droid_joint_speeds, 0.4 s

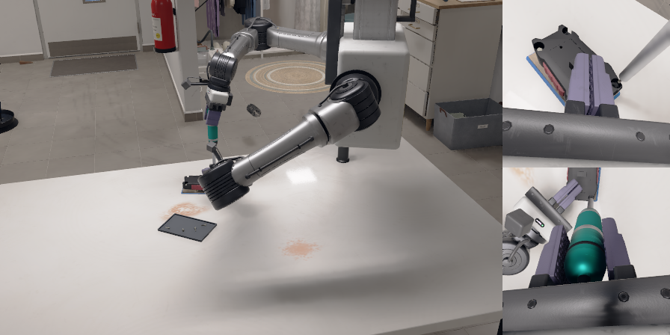R joints 92 31 -94 116 76 -80 -114, 479 -59 242, 25 10 -96, 36 -93 -1, 32. L joints 63 27 -110 107 -25 -50 -80, 493 -21 63, 74 -58 -35, -62 -79 0, 1. Torso joints 323. Base. Camera 62 1579 948, 16 -87 -46, -99 -17 -2

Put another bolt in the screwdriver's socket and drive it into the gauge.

[0.00, 0.00, 0.00, 0.00, 0.00, 0.00, 0.00, 1.00, -0.06, 0.00, 0.01, -0.06, -0.10, 0.04, 0.05, 0.94, 0.000, 0.000, 0.000, 0.000]
